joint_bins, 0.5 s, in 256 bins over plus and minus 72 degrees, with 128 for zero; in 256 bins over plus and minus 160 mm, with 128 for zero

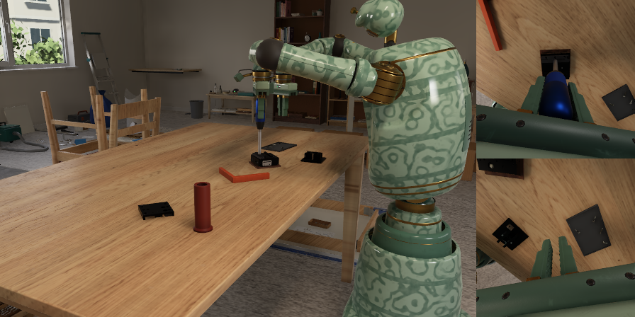R joints 127 26 -111 96 -98 93 -29, 529 -111 170, 0 0 -100, 91 -42 0, 12. L joints 121 24 -99 91 -109 106 63, 539 92 191, 1 1 -100, 50 -86 0, 34. Torso joints 209. Base. Camera -92 1522 427, 44 -87 -25, -89 -45 0

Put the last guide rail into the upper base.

125 120 129 116 129 129 133 175 132 128 129 127 130 132 126 0 128 128 128 128
